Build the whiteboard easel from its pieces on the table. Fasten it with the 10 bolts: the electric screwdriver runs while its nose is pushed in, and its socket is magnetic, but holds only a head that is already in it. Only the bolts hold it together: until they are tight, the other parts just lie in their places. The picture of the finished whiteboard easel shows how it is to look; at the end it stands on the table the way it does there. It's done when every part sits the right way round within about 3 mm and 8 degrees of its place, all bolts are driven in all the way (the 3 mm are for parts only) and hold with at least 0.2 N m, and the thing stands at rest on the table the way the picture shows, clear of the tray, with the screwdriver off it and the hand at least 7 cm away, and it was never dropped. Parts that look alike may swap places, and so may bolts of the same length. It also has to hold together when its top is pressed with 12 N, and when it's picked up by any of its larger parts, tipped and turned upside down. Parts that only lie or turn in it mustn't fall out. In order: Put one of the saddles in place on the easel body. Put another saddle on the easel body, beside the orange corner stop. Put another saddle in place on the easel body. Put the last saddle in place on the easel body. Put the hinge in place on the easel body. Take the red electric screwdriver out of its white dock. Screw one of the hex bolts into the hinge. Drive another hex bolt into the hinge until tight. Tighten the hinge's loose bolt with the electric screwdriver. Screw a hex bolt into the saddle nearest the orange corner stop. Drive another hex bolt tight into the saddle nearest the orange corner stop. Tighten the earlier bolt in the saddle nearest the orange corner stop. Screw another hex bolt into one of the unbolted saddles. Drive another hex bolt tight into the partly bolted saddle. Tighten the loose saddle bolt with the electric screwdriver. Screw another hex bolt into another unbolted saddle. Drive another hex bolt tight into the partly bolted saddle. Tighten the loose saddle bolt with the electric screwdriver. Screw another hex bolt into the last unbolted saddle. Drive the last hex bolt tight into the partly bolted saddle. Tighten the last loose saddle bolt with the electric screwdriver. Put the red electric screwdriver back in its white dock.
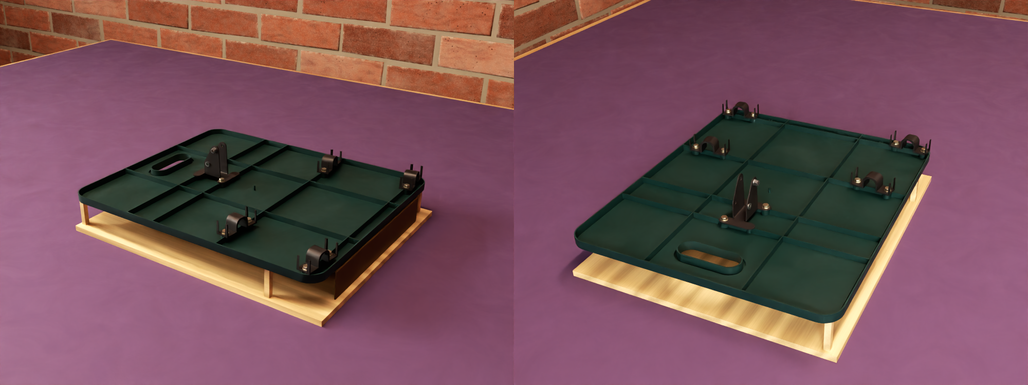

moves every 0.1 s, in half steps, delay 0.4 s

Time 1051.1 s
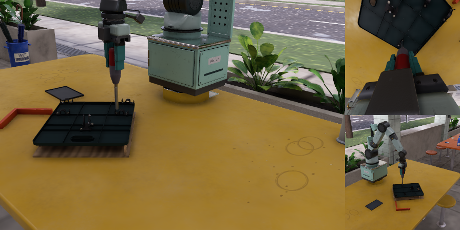C523 R458569504499600499428500570035e479446550

hold
hold
hold
hold
hold
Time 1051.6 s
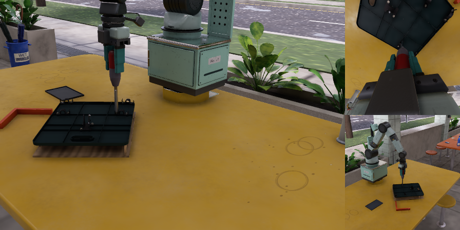C523 R458571504499600499428500569035e479447549

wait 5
R500500500
R500502500
R500502500
R500502500
hold
R500502500
R500504500
hold
R500506500
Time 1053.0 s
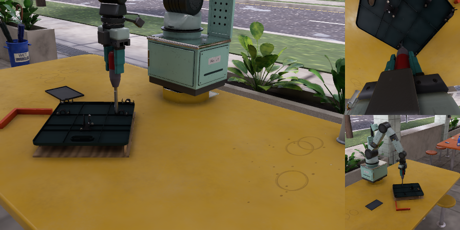C523 R458572504499600499428500569035e478447548

R500504500
hold
R500504500
R500502500
R500498500
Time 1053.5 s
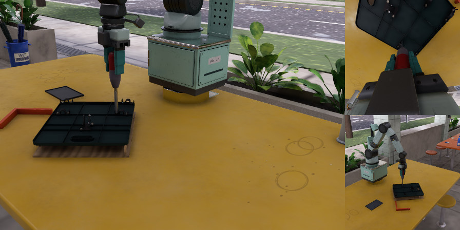C523 R458572504499600499428500569035e478447548

hold
hold
hold
hold
Re512500491
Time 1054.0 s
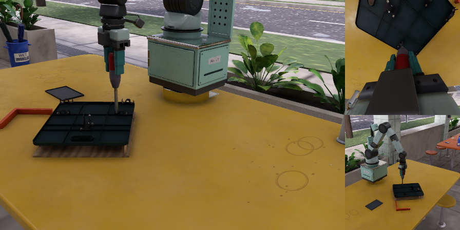C523 R458572504499600499428500569035e478447548

hold
hold
hold
hold
hold
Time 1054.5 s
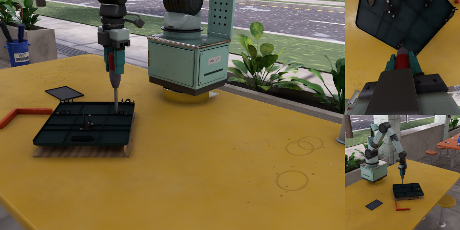C523 R458572504499600499428500569035e480447547

hold
hold
hold
R500502500
R500504500
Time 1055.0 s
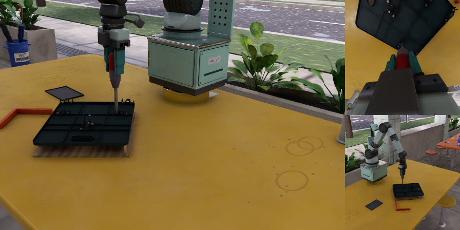C523 R458572504499600499428500569035e480447547

R500506500
R500508500
hold
R500506500
hold
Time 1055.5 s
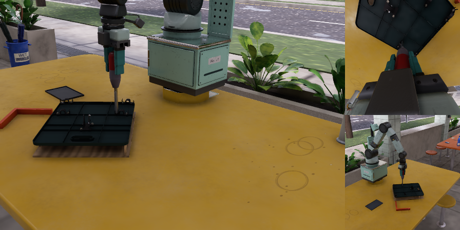C523 R458572504499600499428500569035e480447547

R500506500
hold
R500506500
hold
R500506500
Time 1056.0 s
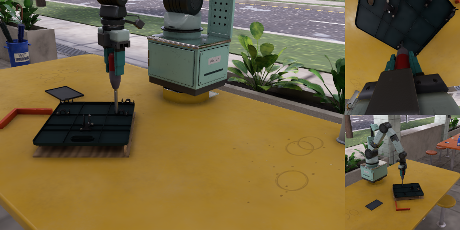C523 R458573504499600500428500569035e479448546

hold
R500506500
hold
R500508500
hold
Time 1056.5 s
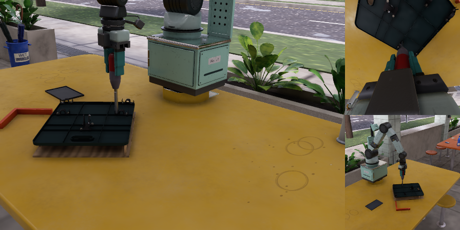C523 R458573504499600500428500569035e479448546

hold
hold
R500508500
R500506500
R500502500
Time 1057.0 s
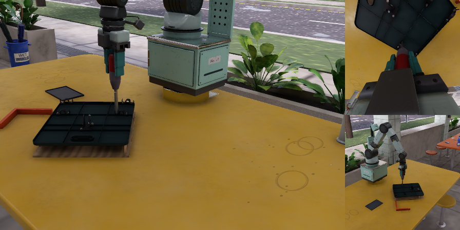C523 R458573504499600500428500569035e479448546

R500498500
R500498500
R500498500
hold
hold
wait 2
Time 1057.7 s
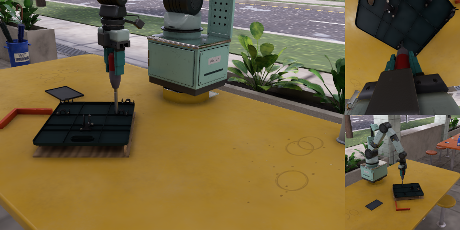C523 R458573504499600500428500569035e480447547

Re512500491
hold
hold
hold
hold
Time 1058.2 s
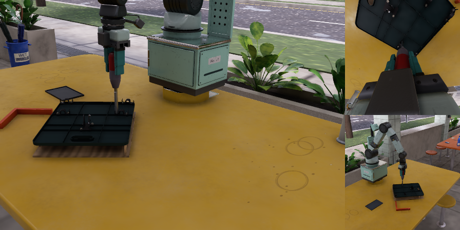C523 R458572504499600499428500569035e481447546

hold
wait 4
R504502498502500501500
R505502496502500504500
R510504492507500507500
R514504485512500512500
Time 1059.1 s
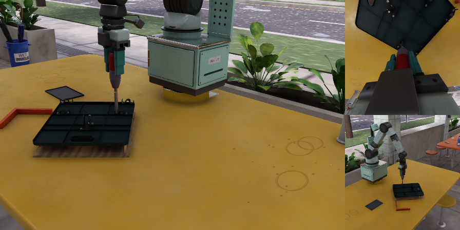C523 R458572504499600499428500569035e481447546

R519504481515500514500
R519504481515500514500
R520506482514500516500
R520508482514500516500
R519510481515500514500
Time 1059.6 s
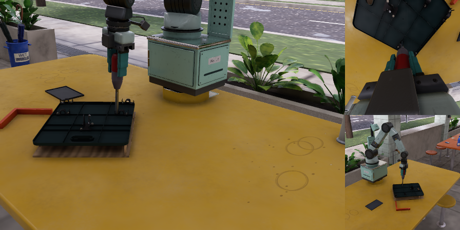C523 R461573501490599508429487569035e489449539

R519510481515500514500
R520512482515500514500
R520512482515500514500
R517512484513500513500
R516512486512500512500
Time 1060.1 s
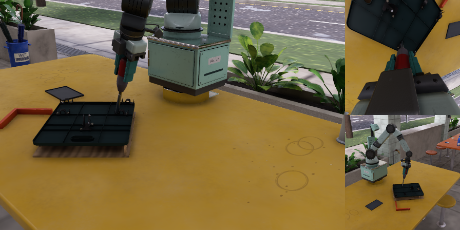C523 R466574496475594523432466565035e501455528

R511506490507500507500
R505500496
R501496498
R501494498
R503490499
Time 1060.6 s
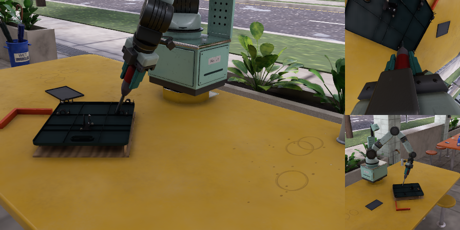C523 R470577492463586535438449560035e510462520

R502488501
hold
hold
hold
hold
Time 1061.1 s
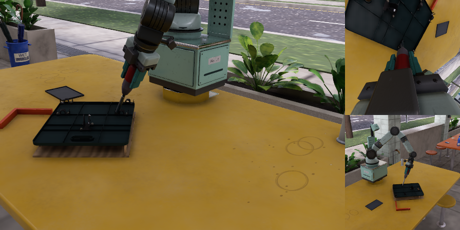C523 R470575492464587534438450560035e509461521

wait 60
R501494498
R501488498
R508480498
R521472496
R542462497500498500500
R565448498498494499500
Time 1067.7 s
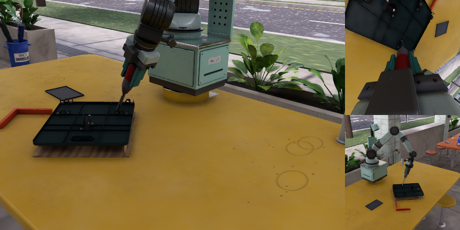C523 R470574492464587534438450560035e509460521

R585438499497490498500
R593438498497486498500
R595442502496484495500
R597448503497480493500
R597456506497478493500
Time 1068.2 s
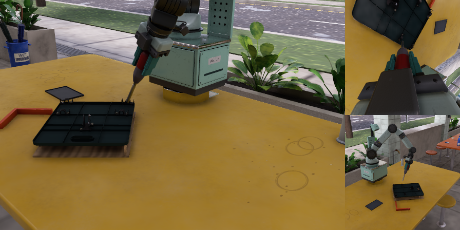C523 R483563491463588531435452558035e515453529

R597464506495478492500
R600468505495478492500
R599474507495478492500
R602480506496478491500
R597484503496478491500
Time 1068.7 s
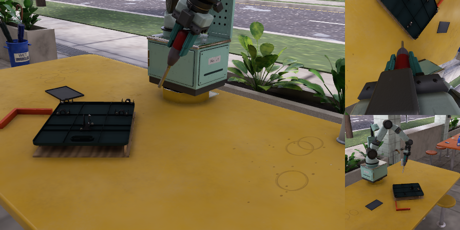C523 R510550492463591520422458547035e522444543

R597486499496478491500
R602488499497478489500
R596492501499478490500
R594492500499478490500
R594490497497478489500
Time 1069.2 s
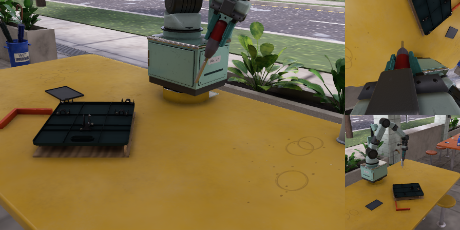C523 R536545493467594509411466530035e528442549

R595492495497478489500
R593498494500478488500
R590500495500478488500
R590500495500478488500
R590498495500478488500
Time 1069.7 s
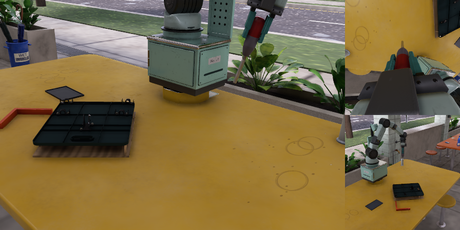C523 R562543493475597502404475512035e534444548

R590498492500478488500
R591500493500478488500
R591502493502478489500
R590502492502480489500
R592504491502480489500
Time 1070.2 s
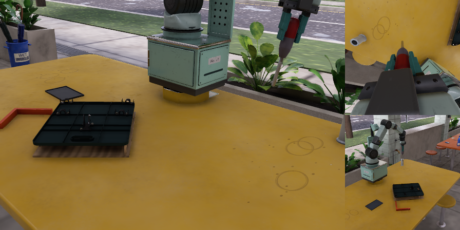C523 R587543491486599498401486491035e542450543

R598506490502480489500
R600510491501482491500
R598516490501486491500
R592522491501490494500
R576526491
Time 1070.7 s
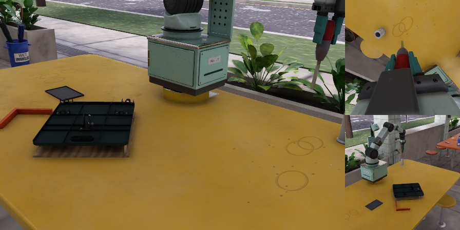C523 R612544489496600499404495472035e553460536

R555528491499498497500
R532528494
R518526497
R507520497
R501514498
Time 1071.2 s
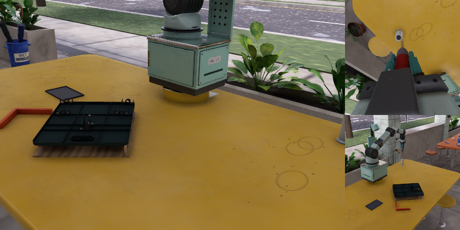C523 R634550486500600499407500464035e567478532

hold
hold
hold
hold
hold
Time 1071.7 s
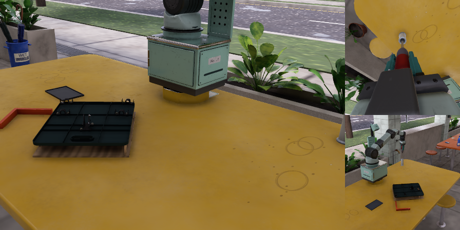C523 R637555486501600499407500464035e569482531

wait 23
R500502500
R500516500
R500532500
R497550501
R500560500
R500564500
R500558500
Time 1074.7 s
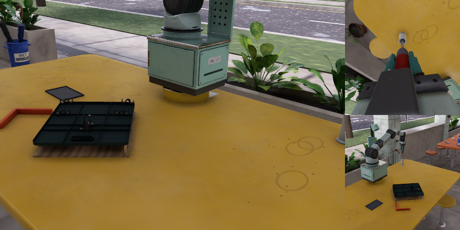C523 R637559486501600499407500464035e570483531

R499546502
R499534502
R500522500
R500516500
hold
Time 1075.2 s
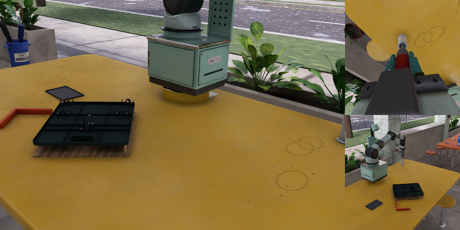C523 R636575486501600499407500464035e571489529

hold
hold
hold
hold
hold
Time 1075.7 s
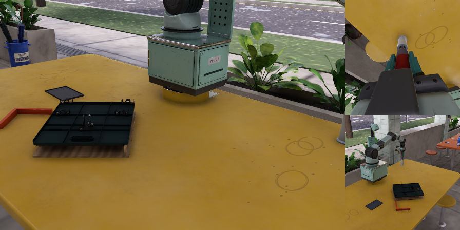C523 R636579486501600499407500464035e572491528

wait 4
R500502500
R501508498
R501510498
R500510500
R500508500
R500508500
R500506500
R500504500
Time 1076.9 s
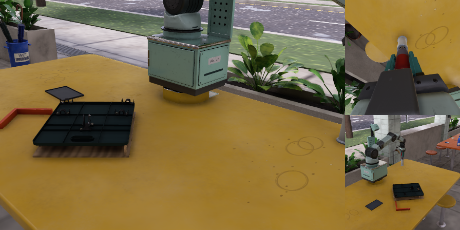C523 R636581486501600499407500464035e572492528

R500502500
hold
hold
hold
hold
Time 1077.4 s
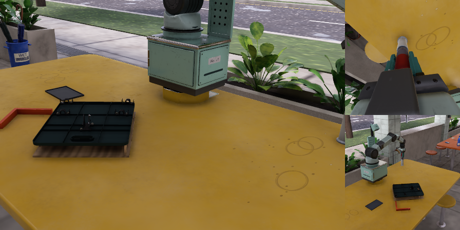C523 R636583486501600499407500464035e573493528

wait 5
R498500499500500500523
hold
hold
R500500500
hold
hold
hold
hold
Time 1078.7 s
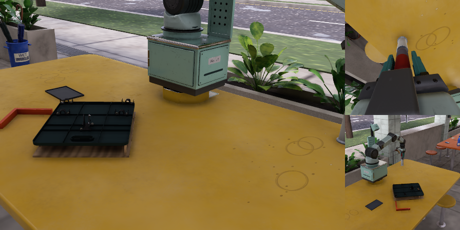C523 R636583486501600499407501464058e572493527

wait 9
R500494500
R502484501
R502466501
R500450500
R500440500
R499442502
